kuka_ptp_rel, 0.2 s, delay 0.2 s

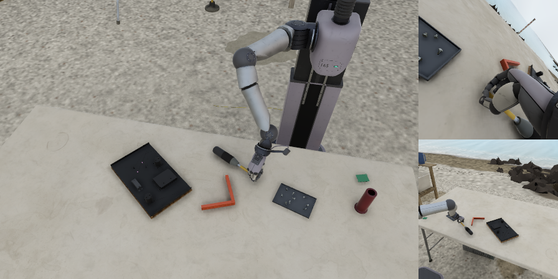R joints 97 44 39 95 38 42 -61, 537 -223 12, 3 11 -99, 88 -48 -3, 0, tips 15 33 91, 16 44 90, 6 37 57, -8 34 51. Torso joints 783. Base. Camera 1311 -244 1125, -64 -15 -76, -21 98 -1

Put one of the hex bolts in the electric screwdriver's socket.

PTP_REL {A1 0.86, A2 -1.14, A3 -0.92, A4 -2.96, A5 12.75, A6 -2.61, A7 -10.16}
